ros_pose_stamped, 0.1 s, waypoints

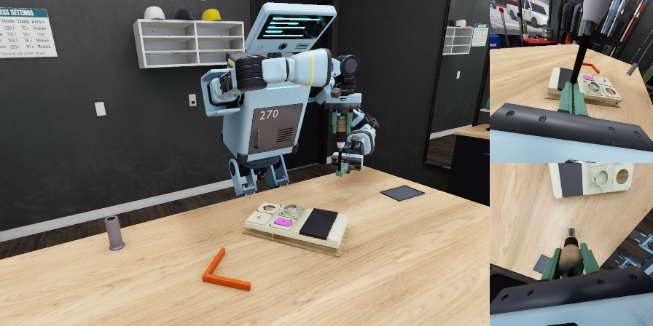R 476 12 1077, 0 0 -100, -75 -66 0, 34. L 471 19 915, 49 -86 -16, -87 -50 0, 2. Base. Camera 1203 -731 1294, -85 42 -31, 46 89 -5
right_pose: {position: {x: 0.4756, y: 0.0118, z: 1.0768}, orientation: {x: 0.911, y: -0.412, z: -0.001, w: 0.001}}
right_gripper: {position: 0.0343}
left_pose: {position: {x: 0.4711, y: 0.0195, z: 0.9151}, orientation: {x: 0.660, y: -0.381, z: 0.560, w: 0.325}}
left_gripper: {position: 0.0016}
base: {forward: 0.0000, left: 0.0000, turn_left: 0.000}

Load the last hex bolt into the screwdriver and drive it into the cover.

right_pose: {position: {x: 0.4756, y: 0.0123, z: 1.0772}, orientation: {x: 0.909, y: -0.418, z: -0.001, w: 0.000}}
right_gripper: {position: 0.0000}
left_pose: {position: {x: 0.4715, y: 0.0192, z: 0.9144}, orientation: {x: 0.660, y: -0.381, z: 0.559, w: 0.325}}
left_gripper: {position: 0.0166}
base: {forward: 0.0000, left: -0.0004, turn_left: 0.000}
